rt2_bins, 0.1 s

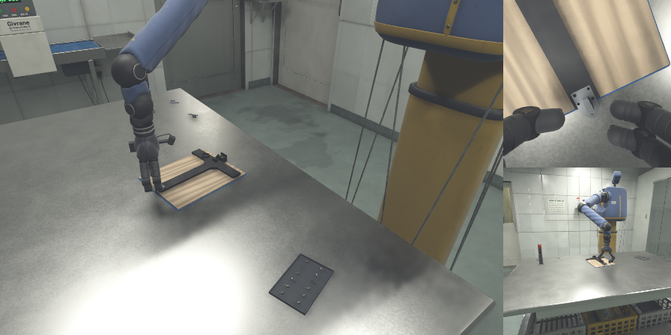R 821 -411 44, 0 1 -100, 35 94 0, 46, tips 0 -35 160, 15 33 160, -15 33 160. Base. Camera 1065 495 669, -48 -69 -54, -82 57 0

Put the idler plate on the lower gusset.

0 128 128 132 128 128 128 174 128 128 128 128 128 128 128 128 128 128 128 128
